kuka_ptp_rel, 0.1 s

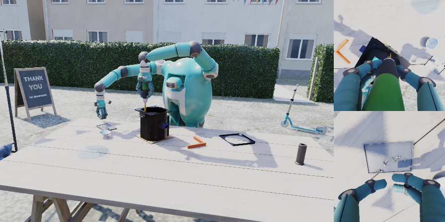R joints 76 53 -80 60 93 -74 -60, 564 -331 77, -1 0 -100, 13 99 0, 10, tips 0 -14 130, 12 13 131, -12 13 131. L joints 121 37 -104 79 -58 77 -10, 491 45 298, 0 3 -100, 39 -92 -2, 26, tips 0 21 144, 12 -23 146, -12 -22 146. Torso joints 489. Base. Camera 1515 1065 587, -75 -61 -26, -64 77 3

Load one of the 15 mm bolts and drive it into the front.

R: GRIP(10.1)
L: GRIP(11.3)
